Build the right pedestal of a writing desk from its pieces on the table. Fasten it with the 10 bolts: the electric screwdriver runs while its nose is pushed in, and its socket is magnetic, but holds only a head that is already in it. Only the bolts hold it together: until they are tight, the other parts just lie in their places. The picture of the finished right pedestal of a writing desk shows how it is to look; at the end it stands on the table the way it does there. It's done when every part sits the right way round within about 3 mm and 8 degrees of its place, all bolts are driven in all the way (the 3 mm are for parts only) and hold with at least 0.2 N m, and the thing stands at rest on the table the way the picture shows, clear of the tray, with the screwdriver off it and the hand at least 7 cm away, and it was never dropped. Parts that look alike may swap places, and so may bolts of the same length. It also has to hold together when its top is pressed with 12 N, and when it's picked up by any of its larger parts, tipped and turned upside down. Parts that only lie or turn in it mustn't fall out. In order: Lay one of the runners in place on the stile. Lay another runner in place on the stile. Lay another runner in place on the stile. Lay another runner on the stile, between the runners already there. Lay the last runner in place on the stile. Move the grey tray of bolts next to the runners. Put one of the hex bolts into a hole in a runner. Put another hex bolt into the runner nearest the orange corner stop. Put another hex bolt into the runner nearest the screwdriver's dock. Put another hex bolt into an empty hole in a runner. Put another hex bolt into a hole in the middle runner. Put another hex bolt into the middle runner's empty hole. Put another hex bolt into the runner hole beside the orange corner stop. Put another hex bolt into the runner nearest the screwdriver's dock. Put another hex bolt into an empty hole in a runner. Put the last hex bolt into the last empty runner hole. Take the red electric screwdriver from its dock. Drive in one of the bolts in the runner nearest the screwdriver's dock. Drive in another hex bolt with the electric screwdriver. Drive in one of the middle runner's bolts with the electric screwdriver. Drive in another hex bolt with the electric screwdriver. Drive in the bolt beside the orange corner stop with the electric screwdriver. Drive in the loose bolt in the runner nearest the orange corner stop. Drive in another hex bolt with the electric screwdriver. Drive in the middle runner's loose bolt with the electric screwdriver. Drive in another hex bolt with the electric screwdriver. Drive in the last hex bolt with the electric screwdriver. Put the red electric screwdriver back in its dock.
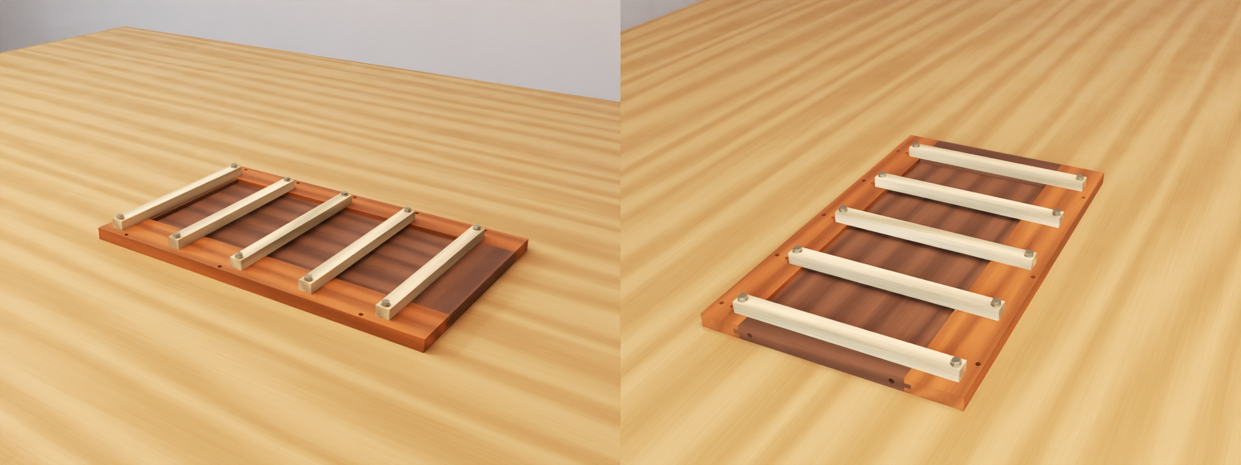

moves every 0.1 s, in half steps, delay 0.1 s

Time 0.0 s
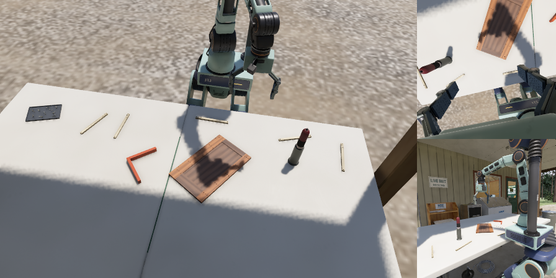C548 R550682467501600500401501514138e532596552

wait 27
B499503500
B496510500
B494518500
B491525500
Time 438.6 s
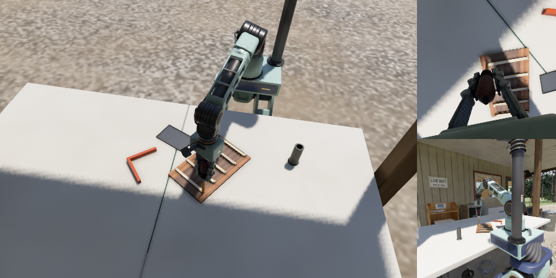C548 R507722406499600498421501561030e546635485

hold
hold
R500512500
hold
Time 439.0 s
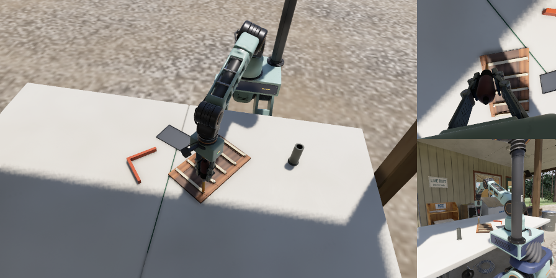C548 R507722406499600498421501561030e546635485

hold
hold
hold
hold
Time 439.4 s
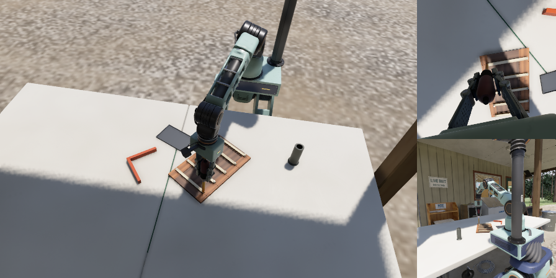C548 R507722406499600498421501561030e546635485

hold
hold
hold
hold
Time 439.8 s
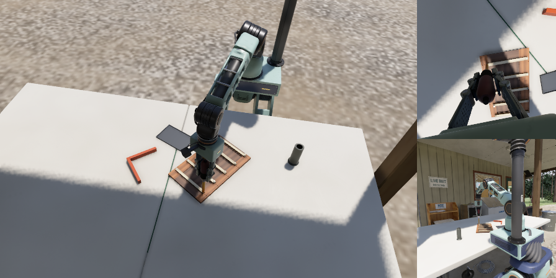C548 R507722406499600498421501561030e546635485

R500512500
hold
hold
hold
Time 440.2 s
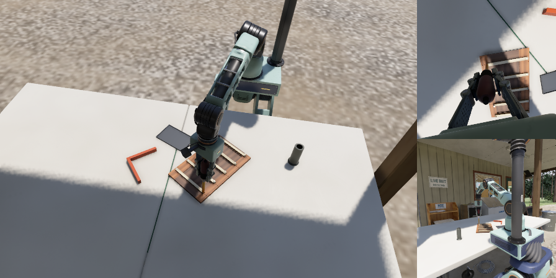C548 R507722406499600498421501561030e546635485

hold
hold
hold
hold
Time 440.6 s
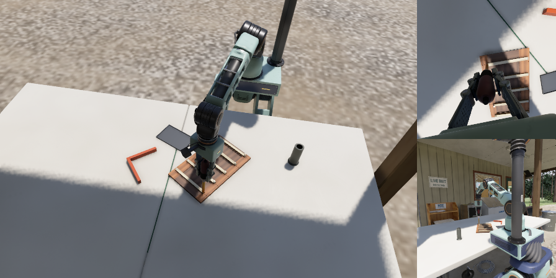C548 R507722406500600498421501561030e546635485

hold
hold
hold
hold
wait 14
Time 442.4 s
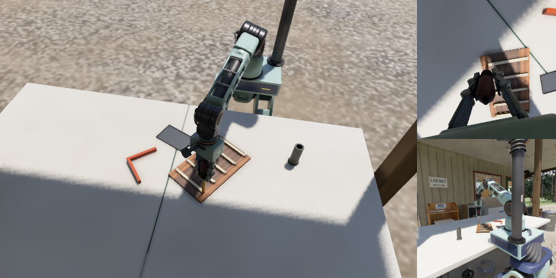C548 R507722406499600498421501561030e546635485

hold
R500508500
R500502500
R500498500
R502498501
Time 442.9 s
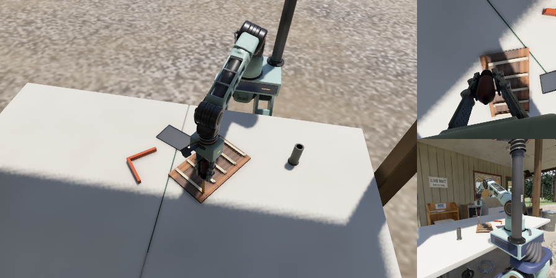C548 R507721406499600498421501561030e546635485

R499498504497502497500
R493498508494502493500
R487498512490500487500
R482500514488500482500
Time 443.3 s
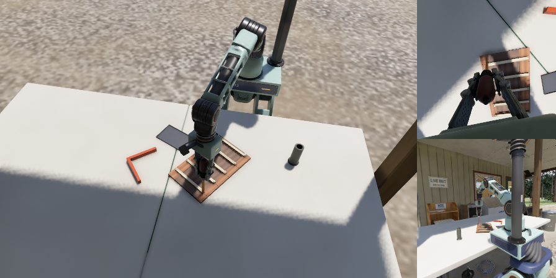C548 R506721407503600494421506561030e545633487

R479502515486500480500
R476504517486500480500
R476506518484502481500
R478506519484502481500
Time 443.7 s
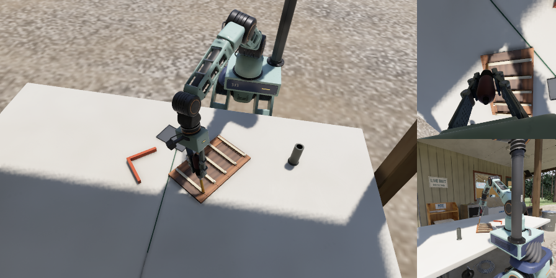C548 R501722410518597483423525559030e536629493

R478508517486502482500
R478508517486500482500
R481508516489500485500
R487506512491500490500
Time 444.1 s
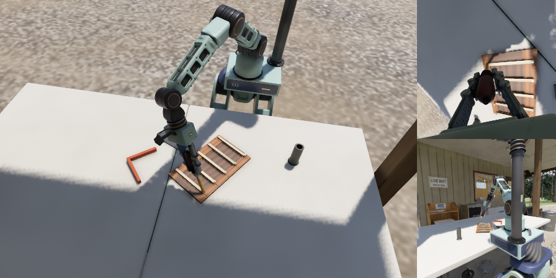C548 R497724414532590471429543556030e526628499

R493500506496500494500
R496496505497500497500
R499490502
R502484501
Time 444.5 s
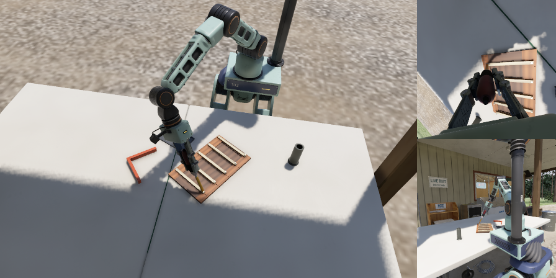C548 R495725415536588468431548554030e522628501

R508478501503500503500
R514476501506500507500
R526478499510500513500
R534484500516500519500
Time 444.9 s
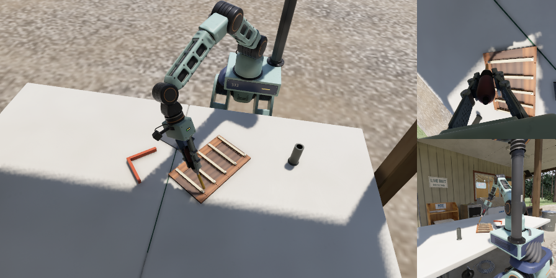C548 R497720416533590471429544556030e525626502

R541486499519500522500
R543488500518498524500
R541490499518498524500
R545490500519500522500
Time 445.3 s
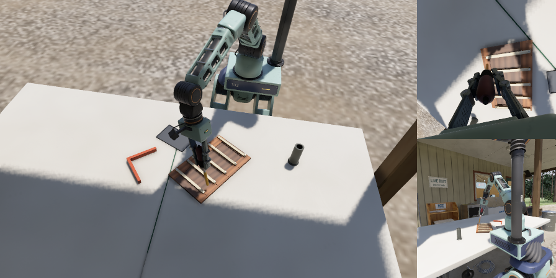C548 R506717415517597483423524560030e537622499

R541492499515500521500
R537496499514500518500
R526502499512500513500
R518508498507500509500
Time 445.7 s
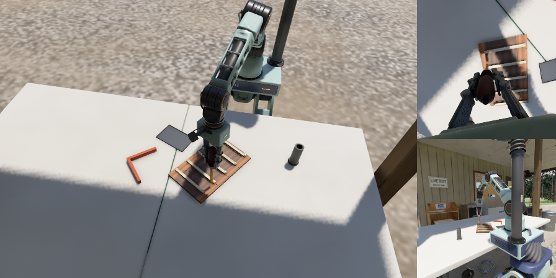C548 R515716415502600495421505561030e549621496

R508508501
R504506501502500501500
hold
hold
